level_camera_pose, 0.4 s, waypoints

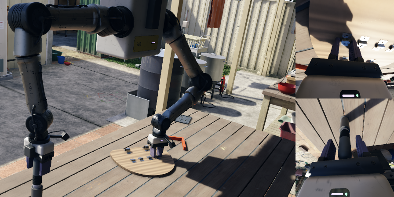R -300 621 1023, 0 100 0, 83 0 -56, 57. L 147 775 1534, 0 100 -1, -87 0 -49, 28. Base. Camera 801, 4 30 95, 99 -13 0
R425655506500600500583500444057 L537694634500600499413500451028 B500500500

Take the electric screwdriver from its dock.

R425656506500600500583500444016
